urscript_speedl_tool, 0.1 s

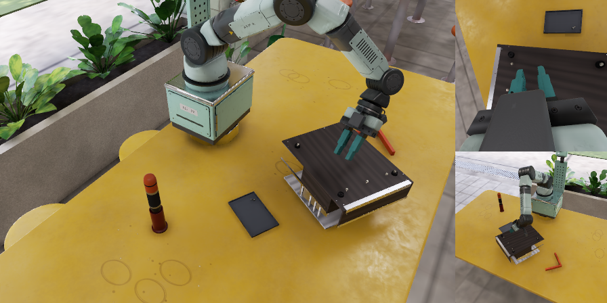R 329 701 747, -42 78 -46, -67 7 74, 26. Camera 911, 0 68 73, 100 0 0

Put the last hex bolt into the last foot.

speedl(in_tool([0.065, 0.081, 0.074, -0.28, -0.49, 0.42]), a=5)
rq_move(184)
